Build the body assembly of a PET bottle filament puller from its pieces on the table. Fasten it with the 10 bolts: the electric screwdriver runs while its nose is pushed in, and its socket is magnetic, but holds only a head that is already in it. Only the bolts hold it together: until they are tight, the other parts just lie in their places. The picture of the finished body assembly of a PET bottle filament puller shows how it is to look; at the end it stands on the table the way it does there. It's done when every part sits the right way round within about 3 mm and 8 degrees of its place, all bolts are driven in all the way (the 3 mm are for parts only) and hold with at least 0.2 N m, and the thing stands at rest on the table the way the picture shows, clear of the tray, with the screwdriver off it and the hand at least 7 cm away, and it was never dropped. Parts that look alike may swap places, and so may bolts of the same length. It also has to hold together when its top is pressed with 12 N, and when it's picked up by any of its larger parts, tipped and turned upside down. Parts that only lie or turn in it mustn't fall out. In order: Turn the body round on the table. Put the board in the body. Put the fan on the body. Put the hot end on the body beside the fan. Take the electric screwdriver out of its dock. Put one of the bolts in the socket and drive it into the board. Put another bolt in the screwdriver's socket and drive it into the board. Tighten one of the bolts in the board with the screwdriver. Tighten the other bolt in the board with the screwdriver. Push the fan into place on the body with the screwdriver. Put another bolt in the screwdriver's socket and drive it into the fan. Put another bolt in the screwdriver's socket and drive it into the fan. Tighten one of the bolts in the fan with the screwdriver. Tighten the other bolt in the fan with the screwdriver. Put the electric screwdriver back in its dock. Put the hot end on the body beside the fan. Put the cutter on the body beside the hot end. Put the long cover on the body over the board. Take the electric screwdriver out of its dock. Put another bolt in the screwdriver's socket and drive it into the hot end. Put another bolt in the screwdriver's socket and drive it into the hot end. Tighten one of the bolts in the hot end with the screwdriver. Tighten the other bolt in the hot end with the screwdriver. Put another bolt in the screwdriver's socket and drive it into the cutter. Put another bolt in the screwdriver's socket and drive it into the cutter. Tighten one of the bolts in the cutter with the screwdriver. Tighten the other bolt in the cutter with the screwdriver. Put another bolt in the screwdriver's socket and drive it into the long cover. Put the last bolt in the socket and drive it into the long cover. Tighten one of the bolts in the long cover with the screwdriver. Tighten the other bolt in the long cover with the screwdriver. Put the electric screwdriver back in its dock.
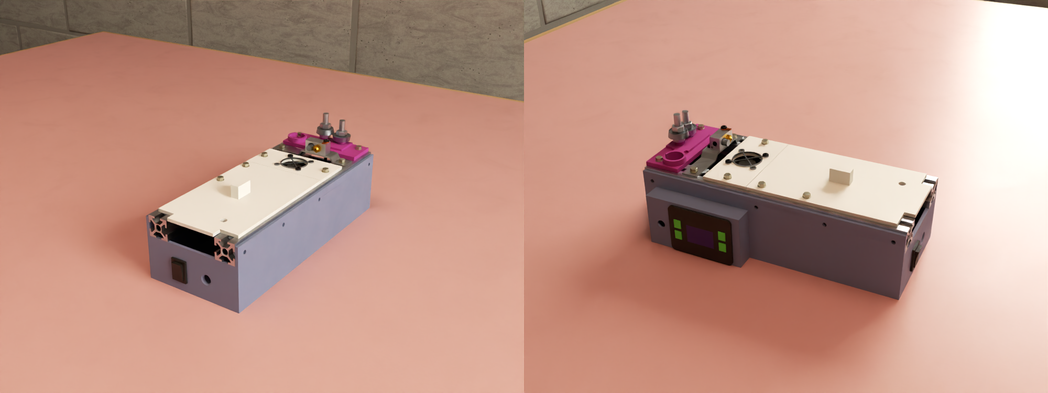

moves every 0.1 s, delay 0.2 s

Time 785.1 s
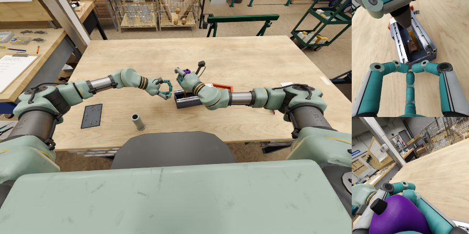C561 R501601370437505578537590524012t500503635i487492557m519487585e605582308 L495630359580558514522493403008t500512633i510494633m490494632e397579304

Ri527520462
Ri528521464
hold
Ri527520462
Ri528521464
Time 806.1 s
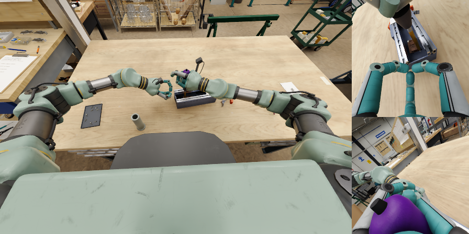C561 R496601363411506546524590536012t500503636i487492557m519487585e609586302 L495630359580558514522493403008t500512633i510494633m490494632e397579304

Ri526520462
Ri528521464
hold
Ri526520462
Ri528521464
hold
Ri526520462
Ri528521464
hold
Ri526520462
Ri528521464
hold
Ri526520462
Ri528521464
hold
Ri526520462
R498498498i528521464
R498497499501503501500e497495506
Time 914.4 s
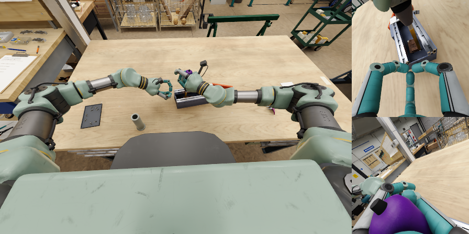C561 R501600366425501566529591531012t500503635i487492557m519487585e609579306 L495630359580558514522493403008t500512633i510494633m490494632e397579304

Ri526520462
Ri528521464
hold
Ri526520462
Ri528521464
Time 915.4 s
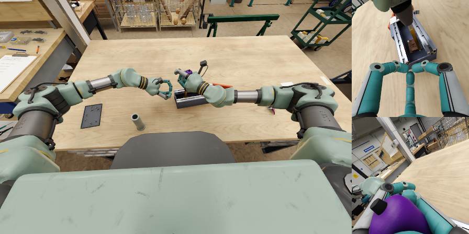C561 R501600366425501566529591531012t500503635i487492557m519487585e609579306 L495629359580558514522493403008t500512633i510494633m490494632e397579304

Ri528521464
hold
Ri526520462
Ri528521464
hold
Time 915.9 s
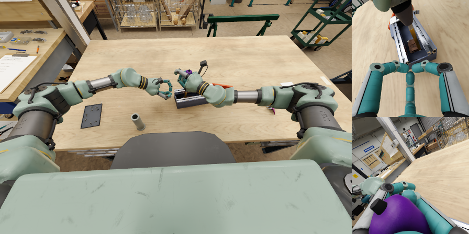C561 R501600366425501566529591531012t500503635i487492557m519487585e609579306 L495629359580558514522493403008t500512633i510494633m490494632e397579304

Ri526520462
Ri528521464
hold
Ri526520462
Ri528521464
hold
Ri526521462
Ri528521464
hold
Ri526520462
Ri528521464
hold
Ri526520462
Ri528521464
hold
Ri526520462
Ri528521464
hold
Ri526520462
Ri528521464
hold
Ri526521462
Ri528521464
hold
Ri526520462
Ri528521464
hold
Ri526520462
Ri528521464
Rt500503499
Ri526520462
Ri528521464
hold
Ri526521462
Ri528521464
hold
Ri526520462
Ri528521464
hold
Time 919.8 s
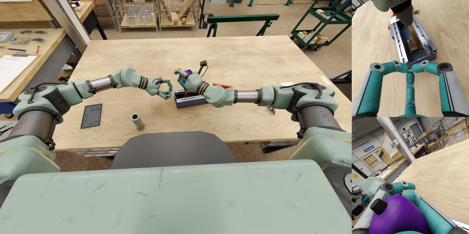C561 R501600366425501566529591531012t500503636i487492557m519487585e609579306 L495629359580558514522493403008t500512633i510494633m490494632e397579304

Ri526520462
Rt500503498i528521464
hold
Ri526521462
Rt500502499i528521464
hold
Ri526521462
Ri528521464
hold
Ri526520462
Ri528521464
hold
Ri526520462
Ri528521464
hold
Ri526520462
Ri528521464
hold
Ri526520462
Ri528521464
hold
R499499500i526520462
Ri528521464
hold
R500499499i526521462
Ri528521464
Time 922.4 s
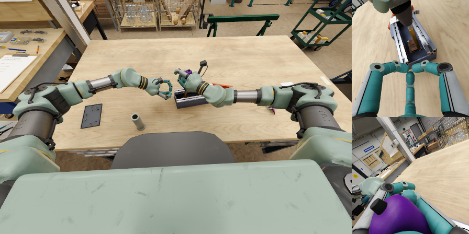C561 R501600366425501566529591531012t500503636i487492557m519487585e609579306 L495629359580558514522493403008t500512633i510494633m490494632e397579304

hold
R501500499i526520462
Ri528521464
hold
Ri526520462
R500499498i528521464
R500499498501500500500
Ri526520462
Ri528521464
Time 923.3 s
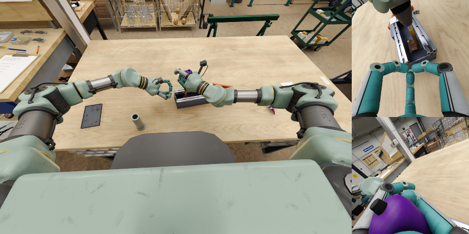C561 R501600367425502566529591531012t500503636i487492557m519487585e609578306 L495629359580558514522493403008t500512633i510494633m490494632e397579304

hold
Ri526520462
Ri528521464
hold
Ri526520462
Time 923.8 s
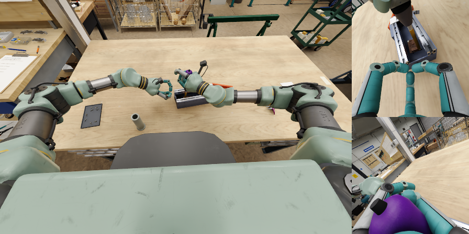C561 R501600367425501566529591531012t500503636i487492557m519487585e609579306 L495629359580558514522493403008t500512633i510494633m490494632e397579304

Ri528521464
hold
Ri527520462
Rt500503498i528521464
hold
Ri527520462
Ri528521464
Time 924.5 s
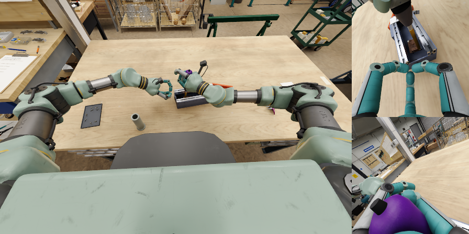C561 R501600367425501566529591531012t500503636i487492557m519487585e609579306 L495629359580558514522493403008t500512633i510494633m490494632e397579304

hold
Ri527520462
Ri528521464
hold
Ri527520462
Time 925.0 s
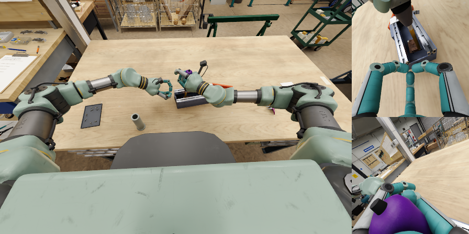C561 R501600367425501566529591531012t500503635i487492557m519487585e609579306 L495629359580558514522493403008t500512633i510494633m490494632e397579304

Ri528521464
hold
Ri527520462
Ri528521464
hold
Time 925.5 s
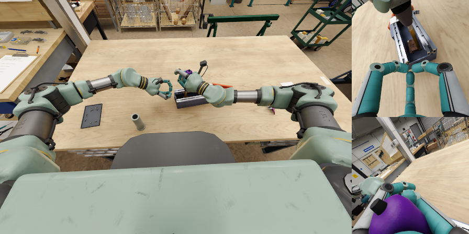C561 R501600367425501566529591531012t500503635i487492557m519487585e609579306 L495629359580558514522493403008t500512633i510494633m490494632e397579304

Ri527520462
Ri528521464
hold
Ri527520462
Ri528521464
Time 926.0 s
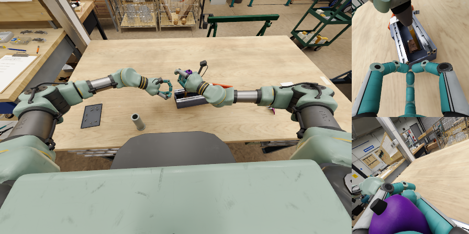C561 R501600367425501566529591531012t500503635i487492557m519487585e609579306 L495629359580558514522493403008t500512633i510494633m490494632e397579304

hold
Ri527520462
Ri528521464
Rt500503499
Ri527520462
Ri528521464
hold
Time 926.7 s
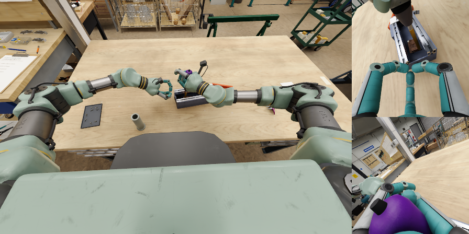C561 R501600367425501566529591531012t500503635i487492557m519487585e609579306 L495629359580558514522493403008t500512633i510494633m490494632e397579304

Ri527520462
Ri528521464
hold
Ri527520462
Ri528521464
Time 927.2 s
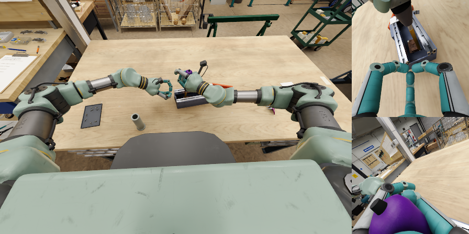C561 R501600367425501566529591531012t500503636i487492557m519487585e609579306 L495629359580558514522493403008t500512633i510494633m490494632e397579304

hold
Ri527520462
Rt500503499i528521464
hold
Ri527520462
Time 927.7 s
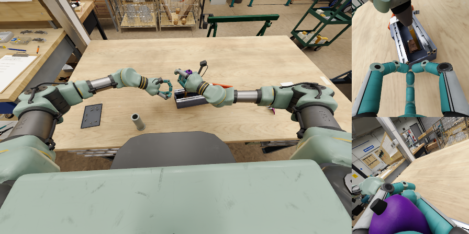C561 R501600367425501566529591531012t500503636i487492557m519487585e609579306 L495629359580558514522493403008t500512633i510494633m490494632e397579304

Rt500502498i528521464
hold
Ri527520462
Ri528521464
Rt500503499
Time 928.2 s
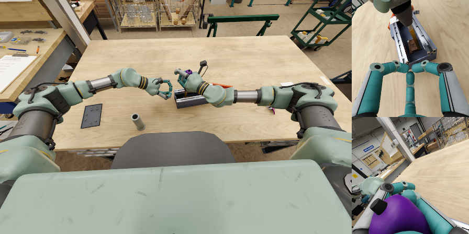C561 R501600367425501566529591531012t500503635i487492557m519487585e609579306 L495629359580558514522493403008t500512633i510494633m490494632e397579304

Ri527520462
Ri528521464
hold
Ri527520462
Ri528521464
hold
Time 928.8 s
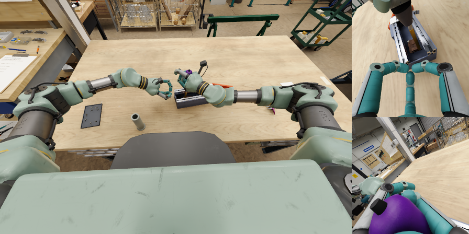C561 R501600367425501566529591531012t500503636i487492557m519487585e609579306 L495629359580558514522493403008t500512633i510494633m490494632e397579304

Ri527520462
Ri528521464
hold
Ri527520462
Ri528521464
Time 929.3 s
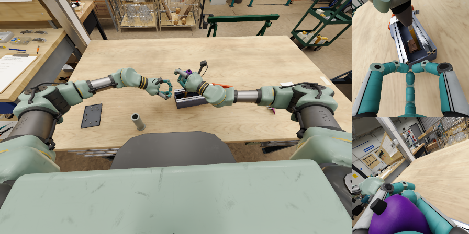C561 R501600367425501566529591531012t500503636i487492557m519487585e609579306 L495629359580558514522493403008t500512633i510494633m490494632e397579304

hold
Ri527520462
Ri528521464
hold
Ri527520462
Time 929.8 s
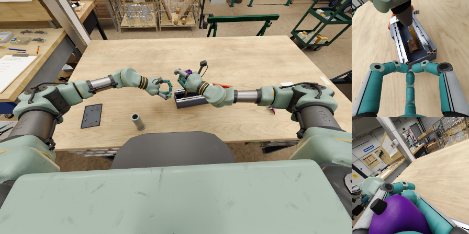C561 R501600367425501566529591531012t500503636i487492557m519487585e609579306 L495629359580558514522493403008t500512633i510494633m490494632e397579304

Ri528521464
hold
Ri527520462
Ri528521464
hold
Ri527520462
R499499498500498500500i528521464
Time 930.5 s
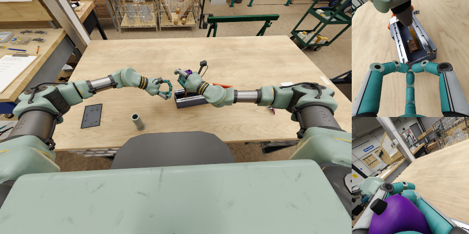C561 R501600367425501566529591531012t500503636i487492557m519487585e609579306 L495629359580558514522493403008t500512633i510494633m490494632e397579304

R498499497500495500500e500501500
R497499496501493500500t500504498i527520462
R497499495501492500500i528521464
R497499495501492501500e501506496
R498499495501491501500i527520462
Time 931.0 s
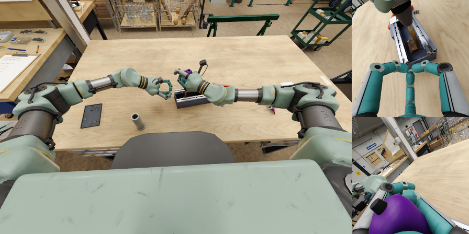C561 R500600366421501562527590533012t500503636i487492557m519487585e609578306 L495629359580558514522493403008t500512633i510494633m490494632e397578304

R498499494501491501500i528521464
R498499494500491500500
R498499495500493500500t500503499i527520462
Ri528521464
hold
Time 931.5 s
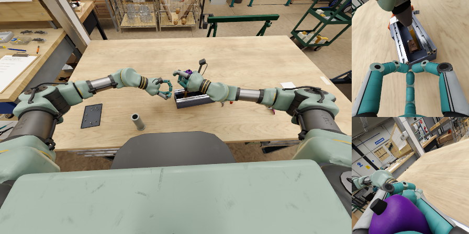C561 R499600364414501551522591536012t500504636i487492557m519487585e611581304 L495629359580558514522493403008t500512633i510494633m490494632e397579304

Rt500502498i527520462
Ri528521464
hold
Ri527520462
Ri528521464
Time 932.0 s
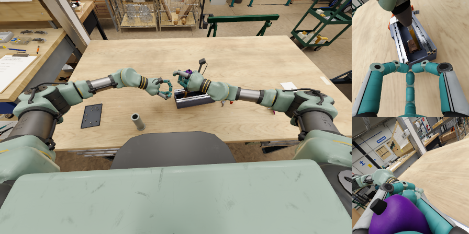C561 R499600363413501549521591536012t500503635i487492557m519487585e611583303 L495629359580558514522493403008t500512633i510494633m490494632e397579304

hold
Rt500503499i527520462
Ri528521464
hold
Ri527520462
Ri528521464
hold
Ri527520462
Ri528521464
hold
Ri527520462
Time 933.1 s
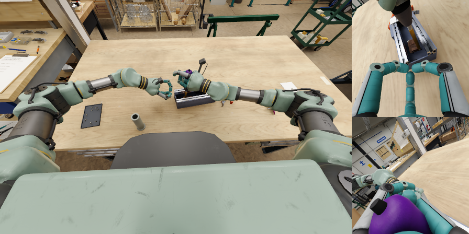C561 R499600363413501549521591536012t500503636i487492557m519487585e611583303 L495629359580558514522493403008t500512633i510494633m490494632e397579304

Ri528521464
hold
Ri527520462
Ri528521464
hold
Ri527520462
Ri528521464
hold
Ri527520462
Ri528521464
hold
